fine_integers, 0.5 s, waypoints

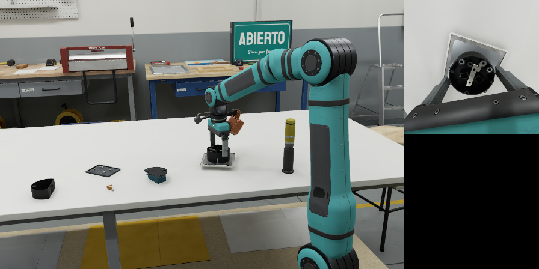R 599 221 62, 0 -1 -100, 97 23 0, 105. Camera -814 509 607, 94 -15 -32, -16 -99 -2
59927,22060,6213,19435,24626,-67,10476

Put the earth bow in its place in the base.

59994,22056,6296,19509,24557,-92,8377
